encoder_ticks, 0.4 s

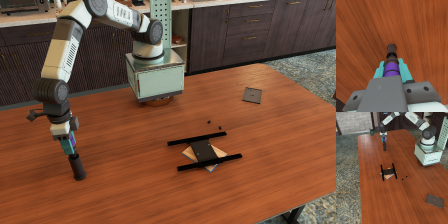R joints 54 55 16 77 -17 51 -113, 418 -442 917, -1 0 -100, 98 -18 -1, 37. Camera 1099 -329 1505, -76 28 -59, 35 94 -1
2659,2676,2230,2921,1850,2626,762,37

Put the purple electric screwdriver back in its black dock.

2658,2686,2228,2920,1847,2617,763,0
